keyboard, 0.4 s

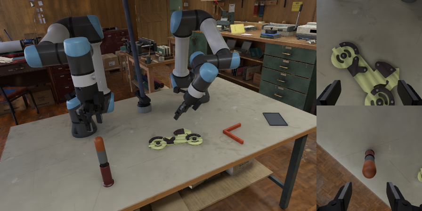R -262 384 687, 0 100 -1, 34 1 94, 56. L 79 518 963, -42 86 30, 57 0 82, 85. Camera 1445, -3 44 90, 100 7 0

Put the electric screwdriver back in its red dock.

R> r3
